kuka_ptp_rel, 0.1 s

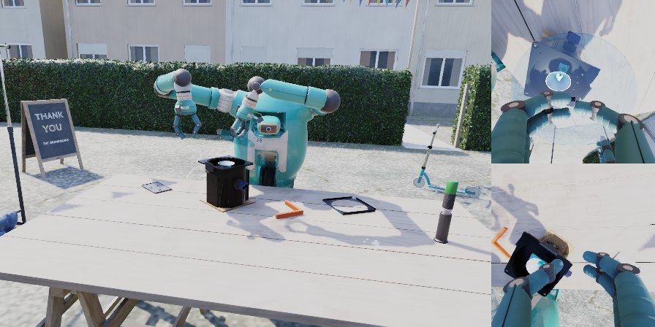R joints 84 82 -59 104 107 -96 134, 422 -308 323, -1 9 -100, -1 -100 -9, 29, tips 0 -24 145, 12 23 147, -12 23 147. L joints 99 30 -64 95 100 -79 -112, 384 -113 316, -3 -36 -93, 95 -29 8, 3, tips 0 9 129, 12 -11 130, -12 -11 130. Torso joints 489. Base. Camera 1785 160 587, -95 -15 -26, -17 99 3

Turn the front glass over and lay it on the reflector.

R: PTP_REL {A1 -1.68, A2 2.70, A3 -0.10, A4 0.95, A5 -1.05, A6 0.71, A7 -1.94}
R: GRIP(29.4)
L: PTP_REL {A1 3.17, A2 -5.27, A3 -1.19, A4 -4.63, A5 1.10, A6 -4.26, A7 -4.54}
L: GRIP(0.0)
